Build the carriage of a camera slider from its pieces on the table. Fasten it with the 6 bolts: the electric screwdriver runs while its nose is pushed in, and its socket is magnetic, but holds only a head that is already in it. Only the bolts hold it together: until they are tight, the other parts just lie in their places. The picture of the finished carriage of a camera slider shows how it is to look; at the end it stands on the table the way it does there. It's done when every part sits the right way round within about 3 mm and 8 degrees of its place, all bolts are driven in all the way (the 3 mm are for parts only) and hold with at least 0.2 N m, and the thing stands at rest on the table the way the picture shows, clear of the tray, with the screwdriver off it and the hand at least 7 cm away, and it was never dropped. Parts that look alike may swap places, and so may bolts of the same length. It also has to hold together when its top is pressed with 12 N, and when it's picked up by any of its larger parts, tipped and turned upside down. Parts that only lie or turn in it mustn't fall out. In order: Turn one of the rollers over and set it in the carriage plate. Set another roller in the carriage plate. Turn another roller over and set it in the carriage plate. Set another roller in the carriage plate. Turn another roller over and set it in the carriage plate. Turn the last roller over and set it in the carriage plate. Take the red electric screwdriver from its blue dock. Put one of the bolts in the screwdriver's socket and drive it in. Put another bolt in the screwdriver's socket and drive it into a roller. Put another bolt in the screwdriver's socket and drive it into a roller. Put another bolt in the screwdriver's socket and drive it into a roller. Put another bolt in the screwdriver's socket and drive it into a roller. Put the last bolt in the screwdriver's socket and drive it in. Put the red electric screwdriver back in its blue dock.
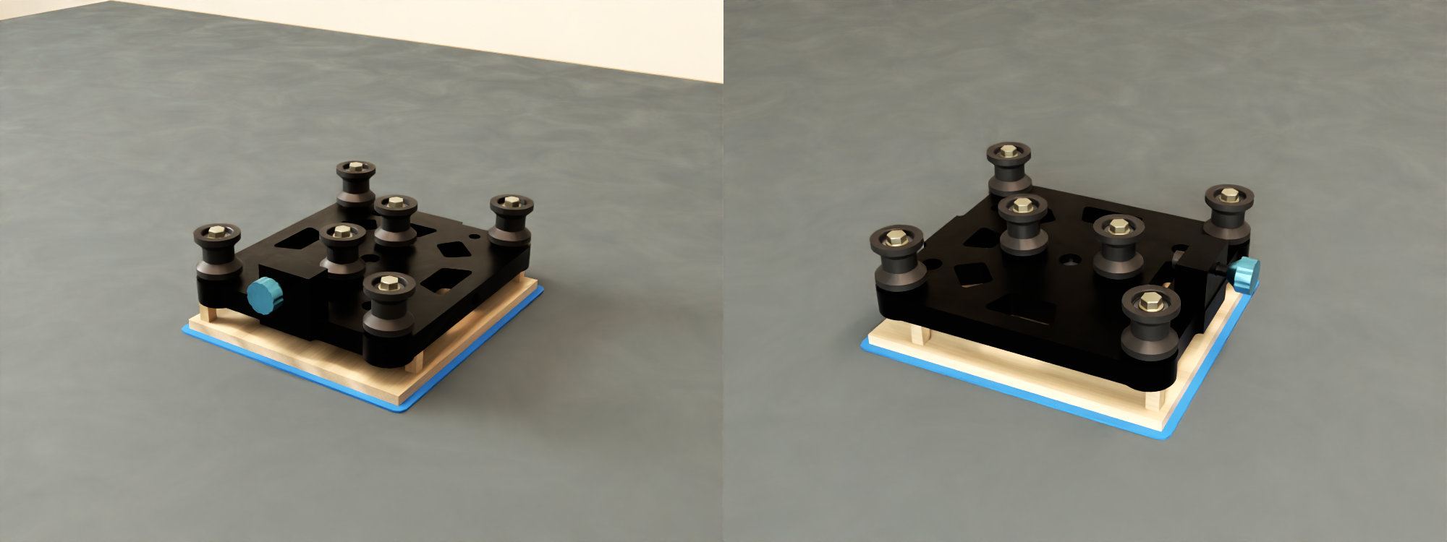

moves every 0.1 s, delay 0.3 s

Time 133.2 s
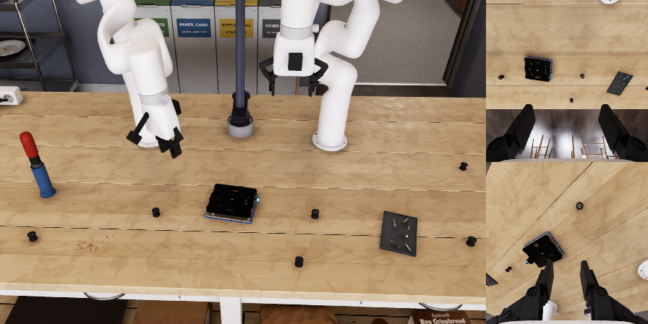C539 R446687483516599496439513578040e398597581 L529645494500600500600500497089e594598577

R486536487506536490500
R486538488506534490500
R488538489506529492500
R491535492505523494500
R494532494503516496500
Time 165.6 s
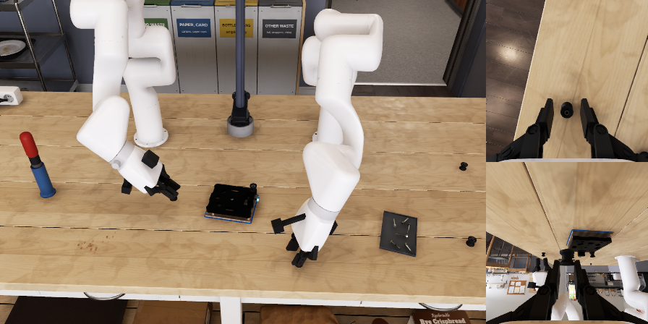C539 R454707471571571495507500600021e413597556 L532725427466594493478500597040e562613521

R530515506
R518519503
R508518501500500500500
R503514501
R500508499
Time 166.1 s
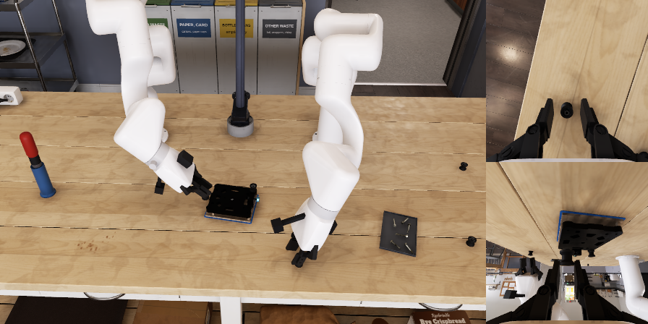C539 R472713474570571496505500600021e418599552 L532725427466594493478500597040e562613521

R499504499
hold
hold
hold
hold
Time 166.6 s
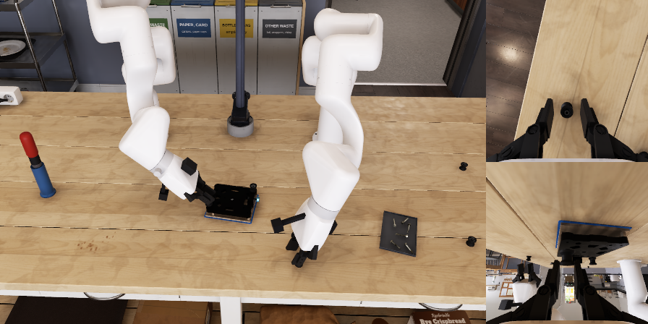C539 R473717474570571497504500600021e419600549 L532725427466594493478500597040e562613521

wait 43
L500500500500500501500
R501501500 L501500500499500506500e503500500
R501503501 L502502500498500511500
R501503501 L504503500497500511500
R500503501 L502504501497500511500
R500503500 L500504501498500511500
R500503500 L503505500498500511500
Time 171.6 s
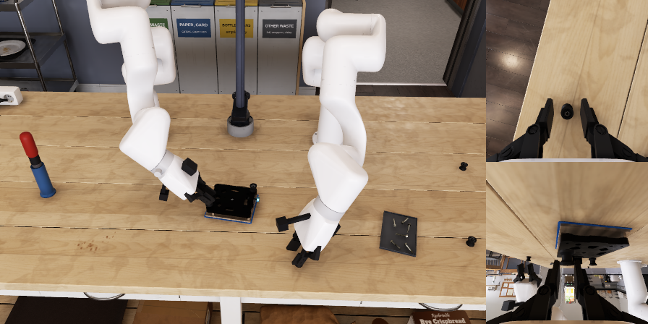C539 R473718475570571497504500600021e419600548 L533726427455589490478500597040e565613520

R501502500 L503505501497500512500
R501503500 L501504501497500513500
Re505501499 L502505501498500513500
R500503500 L502503500498500509500
R500503500 L501500499499500505500
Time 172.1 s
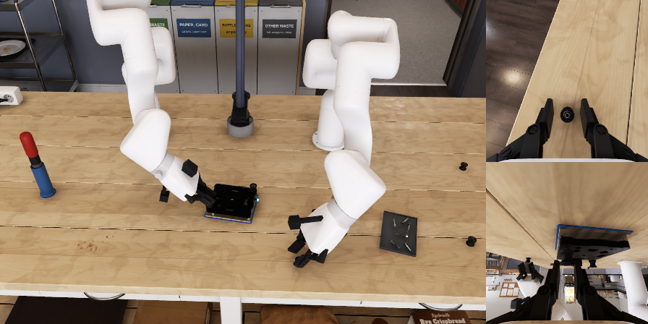C539 R473720475570571497504500600021e419600547 L533728428437577486478500598040e572615517

R500504501
R500500500 L501500500500500499500
hold
hold
hold
